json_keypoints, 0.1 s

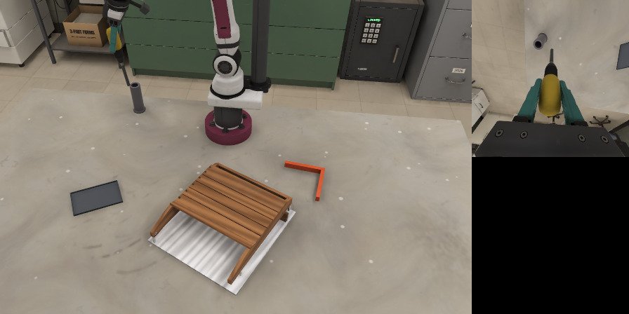R -14 -374 313, -2 -28 -96, 100 8 -5, 35. Camera 1176 185 997, -72 -10 -69, -13 99 0
{"arm": {"points": [-11.9, -340.6, 428.4, -42.0, -376.5, 314.5, 13.2, -372.1, 312.0]}}

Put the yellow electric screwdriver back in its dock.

{"arm": {"points": [-49.7, -330.4, 431.5, -83.1, -363.2, 318.7, -38.6, -372.8, 317.5]}}
